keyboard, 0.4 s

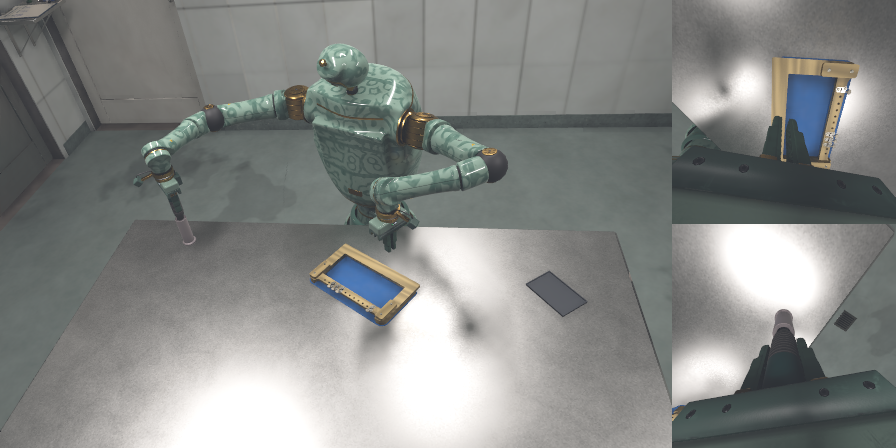R -671 1113 1410, 0 100 0, -56 0 83, 35. L 42 1122 1140, 1 100 0, -79 0 -61, 8. Base. Camera 1282, -7 66 74, 99 11 0

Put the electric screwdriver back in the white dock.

R> a1 f2 w1 x10
